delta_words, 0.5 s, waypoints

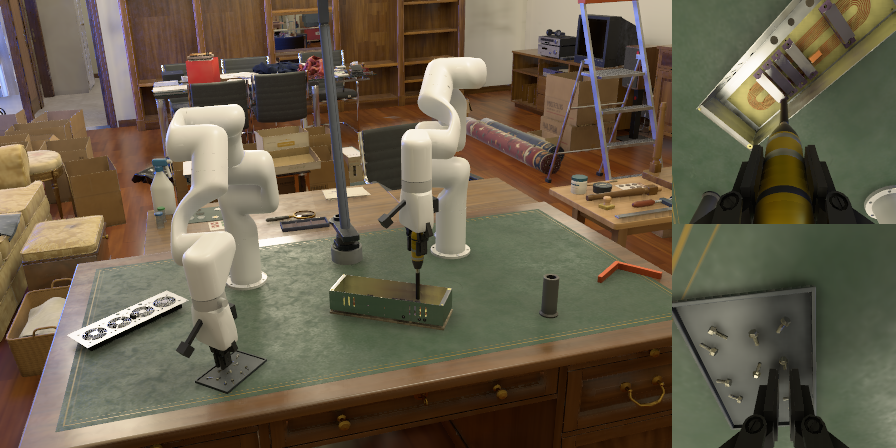R -305 819 1308, 6 99 8, -80 0 60, 8. L 179 664 1565, 0 100 0, -42 1 91, 33. Camera 856, -2 36 93, 100 5 0

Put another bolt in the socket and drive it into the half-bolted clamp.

R down 8 away 1 tipaway 0 open 1 L right 2 down 2 tipleft 1 close 33
